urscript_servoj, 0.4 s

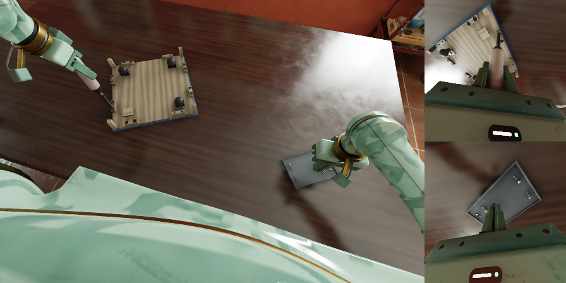R joints 30 42 -41 114 91 -126 88, 396 -238 791, -1 0 -100, -5 100 0, 3. L joints 48 96 -52 115 105 -70 31, 415 473 943, 30 -6 -95, 17 99 -1, 30. Torso joints 308. Base. Camera 137 18 1322, 42 13 -90, 29 -96 0
servoj([0.5310, 0.7247, -0.7094, 1.9957, 1.5867, -2.1907, 1.5359]) # right
rq_move(249) # right
servoj([0.8404, 1.6826, -0.9098, 2.0025, 1.8357, -1.2171, 0.5398]) # left
rq_move(186) # left
set_torso([0.308])
set_base([0.000, 0.000, 0.0000])

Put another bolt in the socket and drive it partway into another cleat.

servoj([0.5302, 0.7250, -0.7089, 1.9961, 1.5859, -2.1899, 1.5351]) # right
rq_move(242) # right
servoj([0.8415, 1.6730, -0.9044, 1.9928, 1.8412, -1.2293, 0.5390]) # left
rq_move(255) # left
